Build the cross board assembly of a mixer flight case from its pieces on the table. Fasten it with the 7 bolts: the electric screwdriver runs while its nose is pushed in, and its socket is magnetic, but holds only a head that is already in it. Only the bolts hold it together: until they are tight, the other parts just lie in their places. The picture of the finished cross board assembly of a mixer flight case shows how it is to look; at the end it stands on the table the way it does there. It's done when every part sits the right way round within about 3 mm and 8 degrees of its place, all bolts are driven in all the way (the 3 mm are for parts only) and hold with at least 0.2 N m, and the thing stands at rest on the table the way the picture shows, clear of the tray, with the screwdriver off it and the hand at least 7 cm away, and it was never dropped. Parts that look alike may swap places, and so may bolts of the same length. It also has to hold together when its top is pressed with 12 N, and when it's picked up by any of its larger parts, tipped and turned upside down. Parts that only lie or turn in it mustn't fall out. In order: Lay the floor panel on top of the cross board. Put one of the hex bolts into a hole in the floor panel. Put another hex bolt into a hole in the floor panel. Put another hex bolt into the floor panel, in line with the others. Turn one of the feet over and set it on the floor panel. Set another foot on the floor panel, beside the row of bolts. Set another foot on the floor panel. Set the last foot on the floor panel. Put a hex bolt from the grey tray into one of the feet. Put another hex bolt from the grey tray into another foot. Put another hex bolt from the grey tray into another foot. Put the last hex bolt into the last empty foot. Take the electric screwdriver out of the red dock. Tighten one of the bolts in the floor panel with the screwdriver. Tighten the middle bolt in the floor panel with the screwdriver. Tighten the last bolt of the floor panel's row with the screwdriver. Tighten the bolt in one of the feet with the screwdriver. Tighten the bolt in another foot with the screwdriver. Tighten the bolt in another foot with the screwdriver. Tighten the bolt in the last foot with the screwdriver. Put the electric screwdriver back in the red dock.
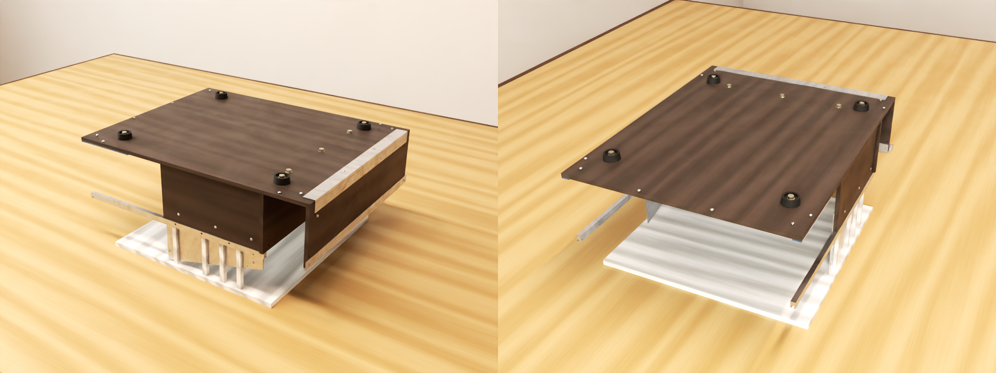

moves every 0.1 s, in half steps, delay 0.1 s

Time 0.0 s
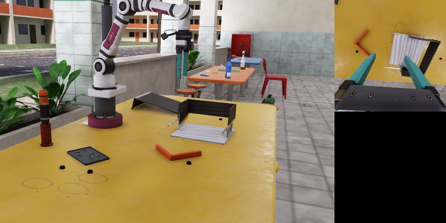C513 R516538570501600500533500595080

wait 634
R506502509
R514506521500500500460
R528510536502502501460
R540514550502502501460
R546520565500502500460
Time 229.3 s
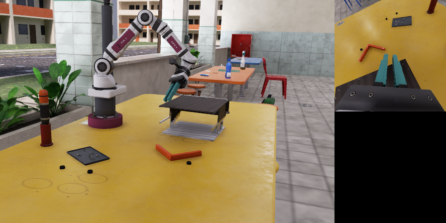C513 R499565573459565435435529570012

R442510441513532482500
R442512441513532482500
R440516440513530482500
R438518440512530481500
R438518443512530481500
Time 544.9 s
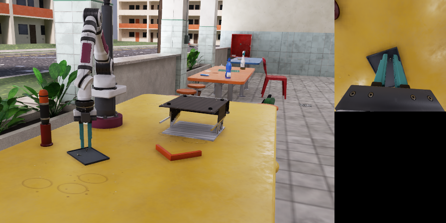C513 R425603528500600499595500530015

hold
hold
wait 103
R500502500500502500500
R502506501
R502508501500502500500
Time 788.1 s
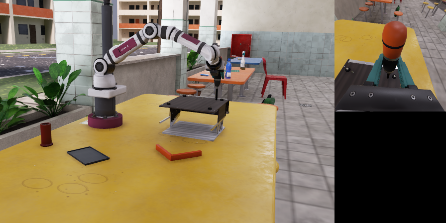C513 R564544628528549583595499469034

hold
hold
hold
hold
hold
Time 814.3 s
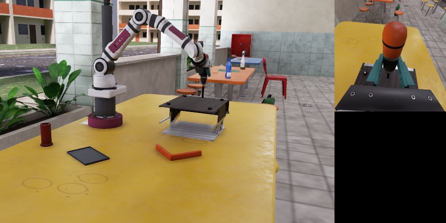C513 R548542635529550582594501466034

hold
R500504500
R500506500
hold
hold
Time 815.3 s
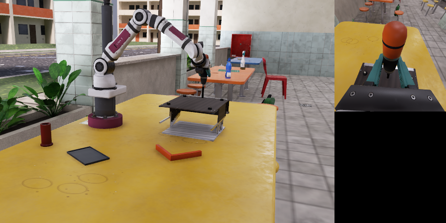C513 R548543635529550582594501466034

R501504498
hold
hold
R500504500
hold
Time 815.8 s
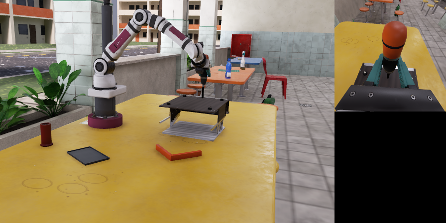C513 R548543635529550582594501466034

hold
hold
R501504498
hold
hold
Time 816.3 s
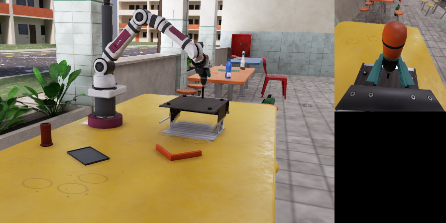C513 R548543635529550582594501466034

R500504500
hold
R500504500
hold
hold
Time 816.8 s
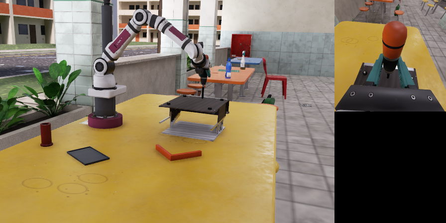C513 R548543635529550582594501466034

R501504498
hold
hold
R500504500
hold
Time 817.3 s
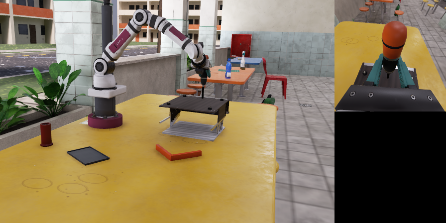C513 R548543635529550582594501466034

hold
hold
hold
R501504498
hold
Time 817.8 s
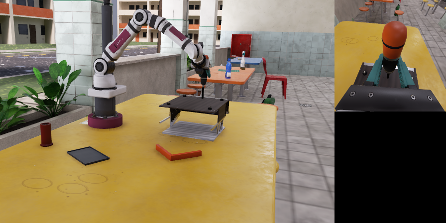C513 R548544635529550582594501466034

R500504500
hold
R500504500
hold
hold
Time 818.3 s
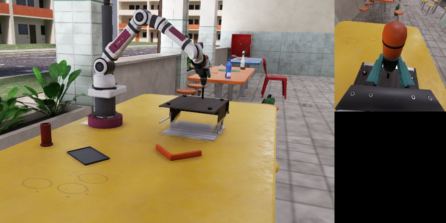C513 R548544635529550582594501466034

hold
hold
R501504498
hold
hold
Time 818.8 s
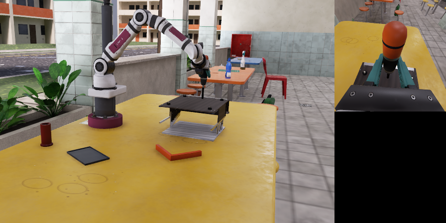C513 R548544635529550582594501466034

hold
hold
hold
hold
hold
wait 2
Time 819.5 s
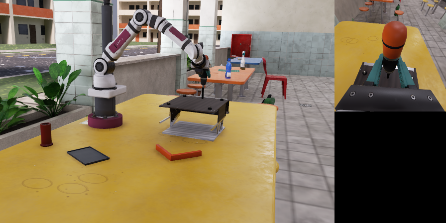C513 R548544635529550582594501466034

hold
hold
hold
hold
hold
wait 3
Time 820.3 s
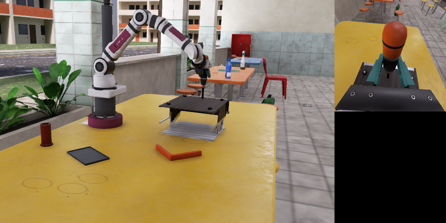C513 R548544635529550582594501466034

hold
hold
hold
hold
hold
hold
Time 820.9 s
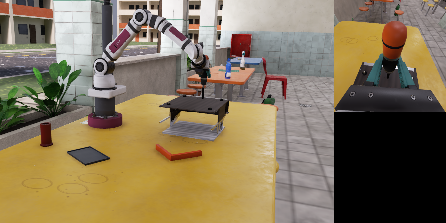C513 R548544635529550582594501466034

hold
hold
hold
hold
hold
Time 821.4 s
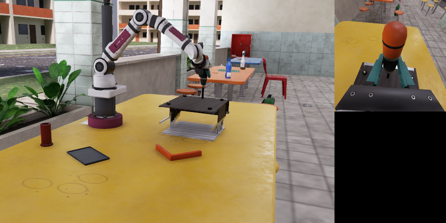C513 R548544635529550582594501466034

hold
hold
hold
hold
hold
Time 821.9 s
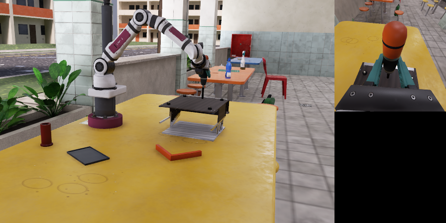C513 R548544635529550582594501466034

hold
hold
hold
hold
hold
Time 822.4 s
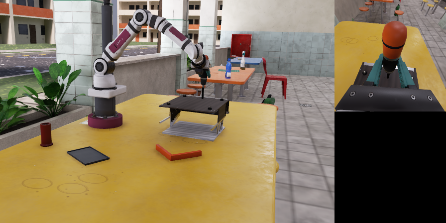C513 R548544635529550582594501466034

hold
hold
hold
hold
hold
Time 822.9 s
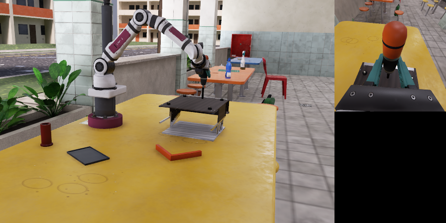C513 R548544635529550582594501466034

hold
hold
hold
hold
hold
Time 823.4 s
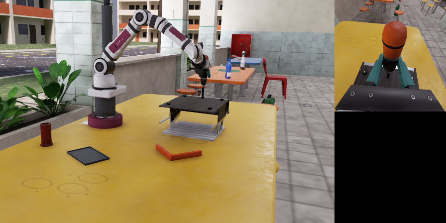C513 R548544635529550582594501466034

hold
hold
hold
hold
hold
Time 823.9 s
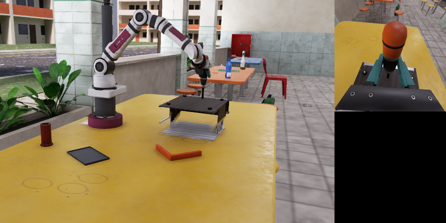C513 R548544635529550582594501466034

hold
hold
hold
hold
hold
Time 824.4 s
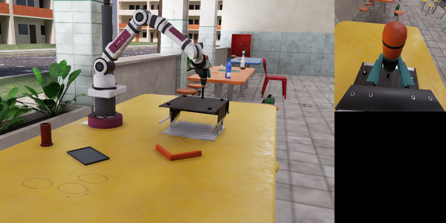C513 R548544635529550582594501466034

hold
hold
hold
hold
hold
hold
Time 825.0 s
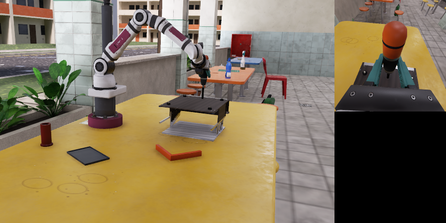C513 R548544635529550582594501466034

hold
hold
hold
hold
hold
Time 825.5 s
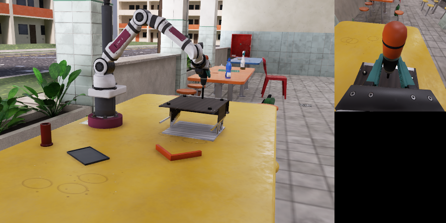C513 R548544635529550582594501466034

hold
hold
hold
hold
hold
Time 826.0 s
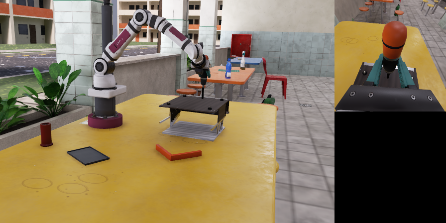C513 R548544635529550582594501466034

hold
hold
R501502498
R501496498
R500492500
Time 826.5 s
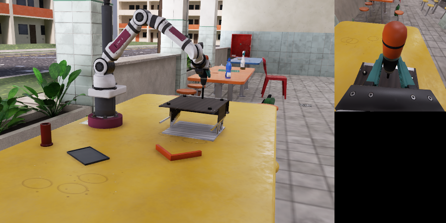C513 R548544635529550582594501466034

R501492498
R501492498
R501490498
R500492500
R500492500
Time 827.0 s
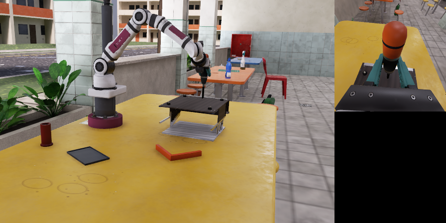C513 R548542635529551581594500466034

R500492500
R498490499
R498484499
R498480499
R494482501
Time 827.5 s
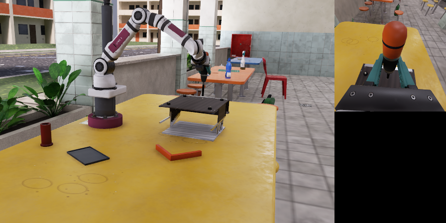C513 R548539635529550581594500466034

R485490506
R473496512
R460498520501498498500
R451498525
R447500523500496500500
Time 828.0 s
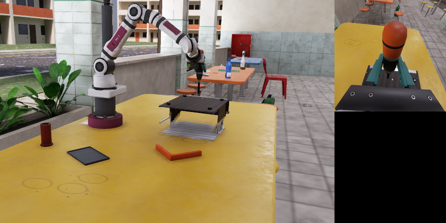C513 R540538639530550582594499466034

R453500519
R464500515
R478500509
R490500503
R496500502
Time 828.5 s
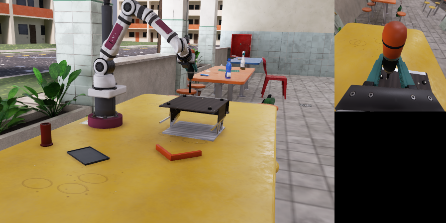C513 R532538642529550582594499467034

hold
R500500500
hold
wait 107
R498502499
R496506499500502500500
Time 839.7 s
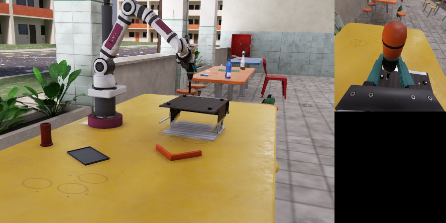C513 R532538642528550582595500467034

R494510498
R497510498
R498508499
R500504500
R500502500
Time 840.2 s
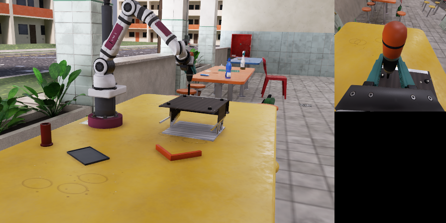C513 R531541642529550582594500467034

hold
hold
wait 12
R500502500
R500504500
R501502498
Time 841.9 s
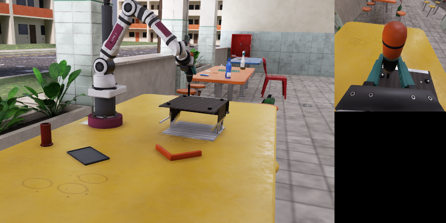C513 R531542642529550582594500467034

hold
R501498498
R501498498
hold
hold
